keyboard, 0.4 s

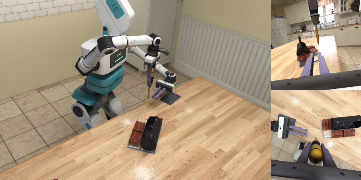R 143 805 1356, 1 100 -1, -48 0 -88, 36. L 195 982 1408, -53 12 -84, -84 0 54, 16. Base. Camera 1094, 3 55 83, 100 -6 0

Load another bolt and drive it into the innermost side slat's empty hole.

R> a44 f30 s64 x10 L> d16 f7 w17 i10 e9 l8
